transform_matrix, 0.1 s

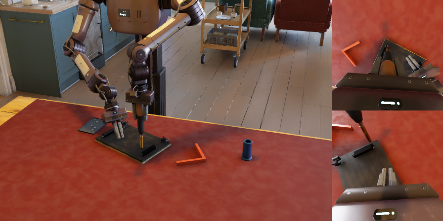R 505 73 69, 43 43 -79, 71 -71 0, 6. L 550 196 211, 1 0 -100, 0 -100 0, 34. Base. Camera 1922 746 1007, -85 -27 -46, -30 95 -1
right matrix: 0.559 0.708 0.432 0.505 0.561 -0.706 0.431 0.073 0.611 0.001 -0.792 0.069; gripper: 0.006
left matrix: 1.000 0.001 0.007 0.550 0.001 -1.000 -0.001 0.196 0.007 0.001 -1.000 0.211; gripper: 0.034
base: 0.000 0.000 0.000

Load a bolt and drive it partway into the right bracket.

right matrix: 0.576 0.708 0.409 0.494 0.576 -0.706 0.412 0.023 0.581 -0.002 -0.814 0.068; gripper: 0.008
left matrix: 0.999 -0.044 0.009 0.545 -0.044 -0.998 -0.035 0.187 0.011 0.034 -0.999 0.220; gripper: 0.000
